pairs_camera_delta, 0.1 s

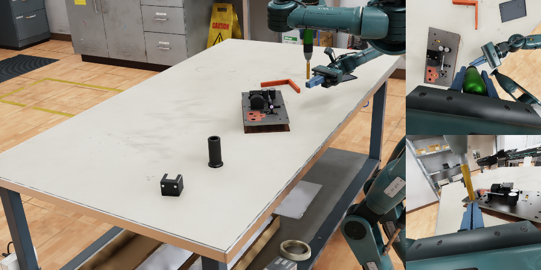R 394 -187 1926, -77 41 -48, -61 -30 73, 2. L 373 -356 1855, 9 77 63, 100 -6 -7, 34. Base. Camera 776, -7 -90 -42

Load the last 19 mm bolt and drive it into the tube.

R: position x=+0 y=+0 z=+0 grip=-2 | L: position x=-1 y=+7 z=-3 rotation rx=+0.2 ry=+0.1 rz=+0.6 grip=-34 | base forward=+0 left=+0 turn_left=+0.0
